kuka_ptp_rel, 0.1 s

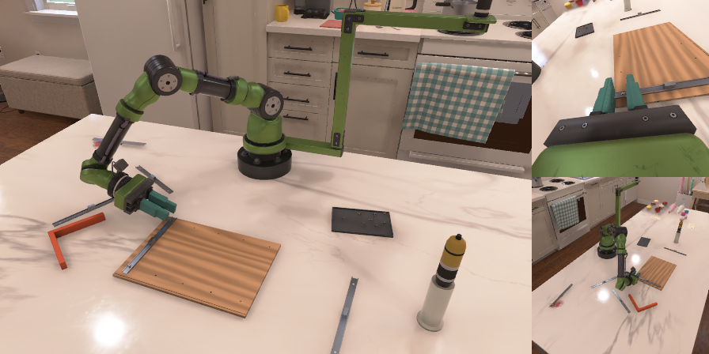R joints 35 61 -14 85 6 129 -26, 348 -135 42, 2 95 -32, 100 -3 -1, 23. Camera 988 351 632, -79 -28 -54, -33 95 -1

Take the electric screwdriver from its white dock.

PTP_REL {A1 -0.28, A2 -0.26, A3 -0.02, A4 -0.12, A5 -0.14, A6 -0.18, A7 0.01}
